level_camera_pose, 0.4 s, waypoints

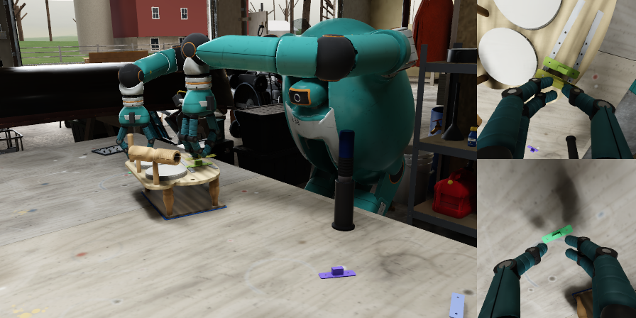R -320 324 1277, -1 100 0, 100 1 6, 27, tips 0 -23 146, 12 21 147, -12 21 147. L -94 249 993, 0 100 0, 66 0 75, 8, tips 0 16 145, 12 -13 146, -12 -5 145. Base. Camera 383, -1 26 96, 100 3 0
R420581569499600500600501506027t500500500i500500500m500500500 L477562498500600500566500575008t500500500i500500500m500500500 B500500500

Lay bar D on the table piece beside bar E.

Rm500499500 L477563498499600500566500575000t500496499i500505498
